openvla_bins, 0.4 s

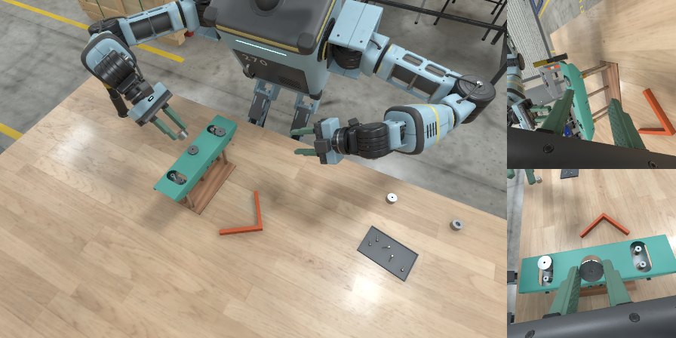R -206 -104 836, 63 65 42, -47 75 -47, 30. L 123 -75 856, -75 -4 66, 23 92 32, 46. Base. Camera 901, -2 -54 -84

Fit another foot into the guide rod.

121 154 119 156 82 156 34 198 157 131 101 157 119 99 128 128 128
